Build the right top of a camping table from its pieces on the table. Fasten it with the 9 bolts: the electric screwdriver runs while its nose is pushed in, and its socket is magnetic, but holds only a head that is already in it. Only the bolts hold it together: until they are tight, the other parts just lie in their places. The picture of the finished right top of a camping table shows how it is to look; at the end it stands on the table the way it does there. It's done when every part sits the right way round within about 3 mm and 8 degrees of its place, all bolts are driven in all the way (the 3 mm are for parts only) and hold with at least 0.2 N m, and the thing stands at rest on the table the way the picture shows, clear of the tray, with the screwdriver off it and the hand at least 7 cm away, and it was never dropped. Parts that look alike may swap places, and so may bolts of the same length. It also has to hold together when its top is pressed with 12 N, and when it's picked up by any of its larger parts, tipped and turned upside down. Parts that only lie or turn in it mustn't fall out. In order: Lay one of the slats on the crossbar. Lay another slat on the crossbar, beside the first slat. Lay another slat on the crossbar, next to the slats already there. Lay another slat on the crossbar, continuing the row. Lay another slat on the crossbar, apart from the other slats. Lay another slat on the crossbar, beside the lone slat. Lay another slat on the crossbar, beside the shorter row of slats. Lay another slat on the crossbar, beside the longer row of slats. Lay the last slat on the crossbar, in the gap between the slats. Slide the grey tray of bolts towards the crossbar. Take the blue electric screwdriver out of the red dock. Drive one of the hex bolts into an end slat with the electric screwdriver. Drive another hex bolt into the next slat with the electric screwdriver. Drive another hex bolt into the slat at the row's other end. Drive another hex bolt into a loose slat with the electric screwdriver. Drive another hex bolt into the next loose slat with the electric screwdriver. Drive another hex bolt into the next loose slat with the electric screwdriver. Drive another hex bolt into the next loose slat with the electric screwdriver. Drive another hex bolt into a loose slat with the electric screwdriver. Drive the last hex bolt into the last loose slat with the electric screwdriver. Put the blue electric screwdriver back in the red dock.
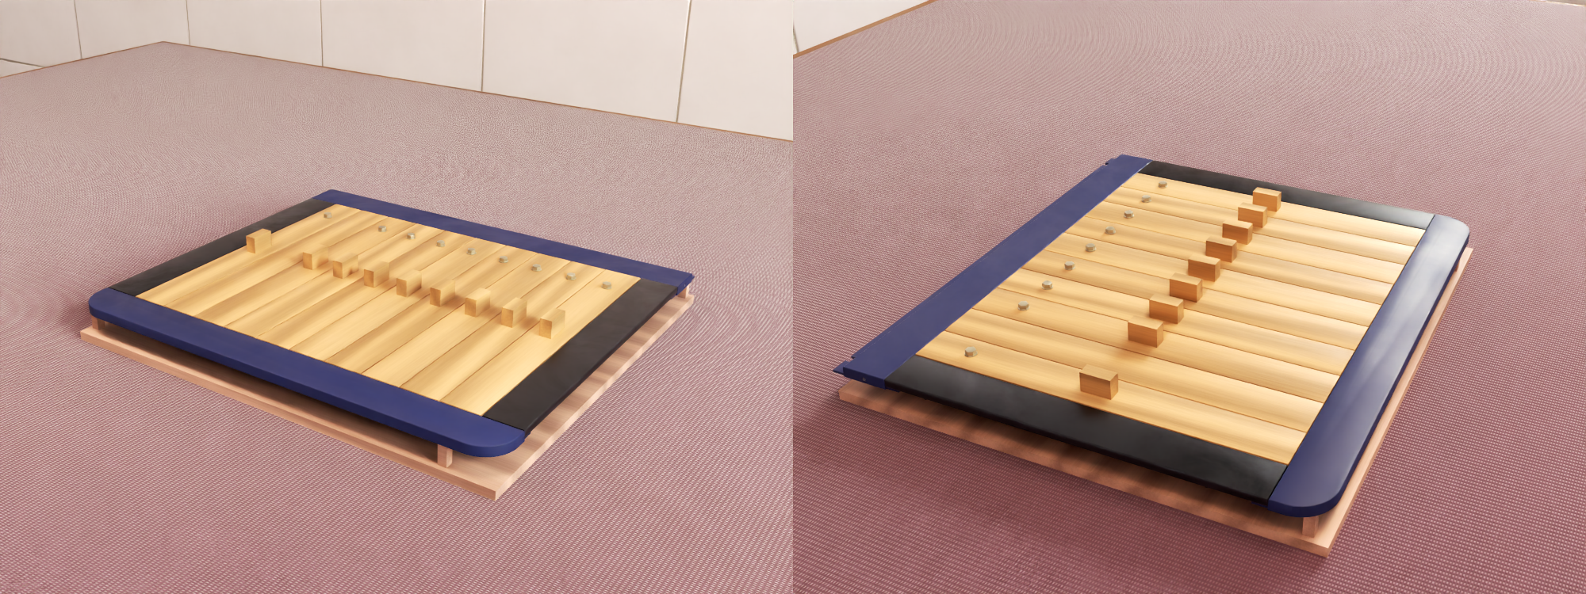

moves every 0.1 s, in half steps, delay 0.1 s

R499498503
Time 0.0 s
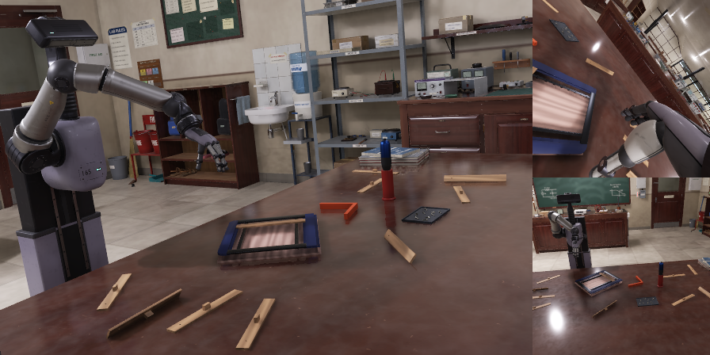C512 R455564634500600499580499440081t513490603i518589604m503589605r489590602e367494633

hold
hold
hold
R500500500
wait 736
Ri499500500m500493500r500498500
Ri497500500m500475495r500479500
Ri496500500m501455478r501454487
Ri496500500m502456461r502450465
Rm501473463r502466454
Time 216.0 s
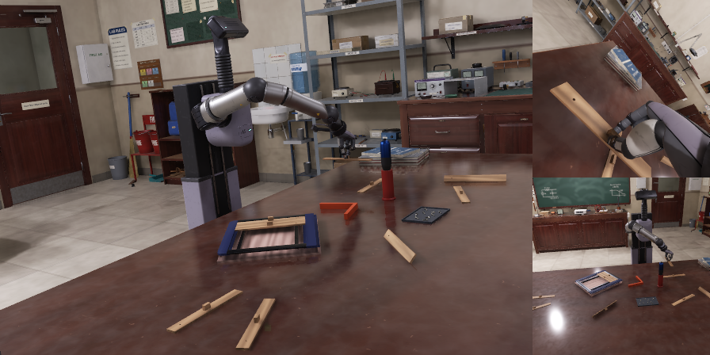C512 R569597795502600500570498571000t513531604i514546605m505538553r491536546e491524765

B501466500
B500477500
B500488500
hold
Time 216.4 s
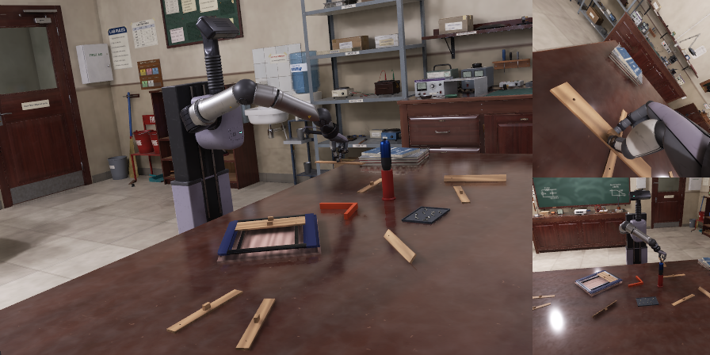C512 R561597784502600500570498571000t513531604i514546605m505538553r491536546e482524752

hold
hold
hold
hold
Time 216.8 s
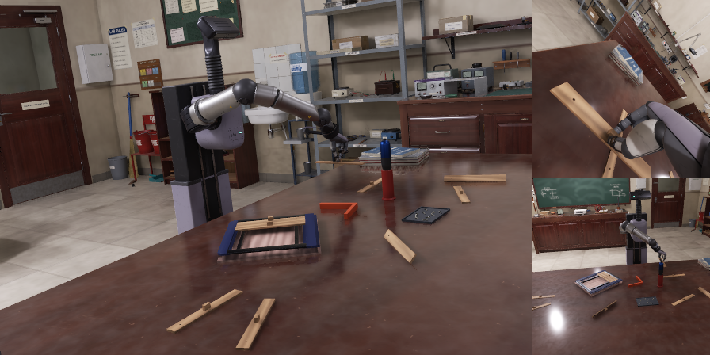C512 R561597785502600500570499571000t513531604i514546605m505538553r491536546e482524751

hold
hold
hold
hold
hold
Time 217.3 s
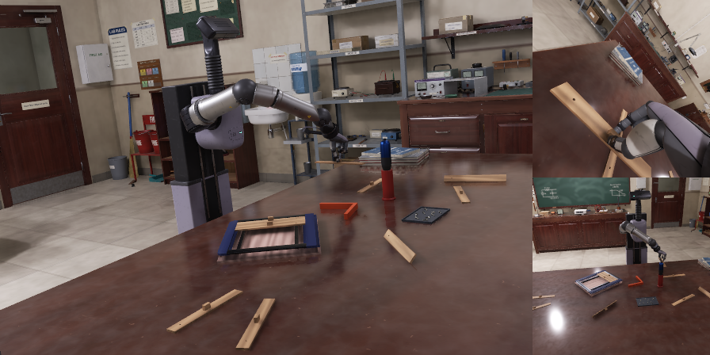C512 R561597784502600500570498571000t513531604i514546605m505538553r491536546e482524751

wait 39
Rt502510497
hold
hold
hold
hold
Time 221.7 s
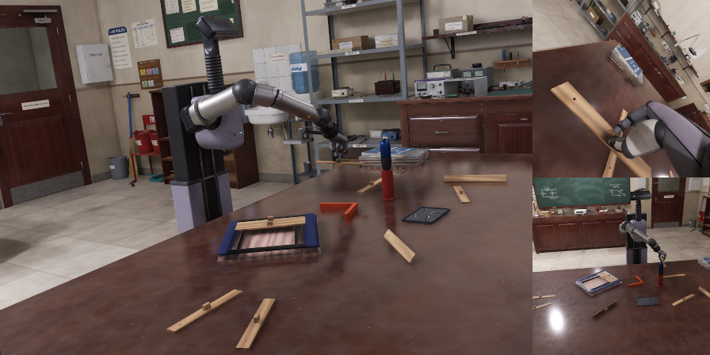C512 R561597784502600500570498571000t514531604i514546605m505538553r491536546e482524751

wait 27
R500498496500502500500
R500500482500508500500
R502502457500516500500
R505502422499530498500t501510497
R507502395499540498500
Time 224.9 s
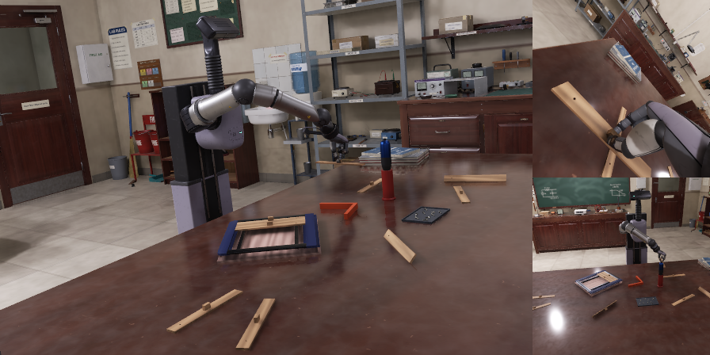C512 R561598780502600500574499568000t514531604i514546605m505538553r491536546e480523750

R509502378499546498500
R508502372499548498500
R509504374497550499500
R509506374497550499500
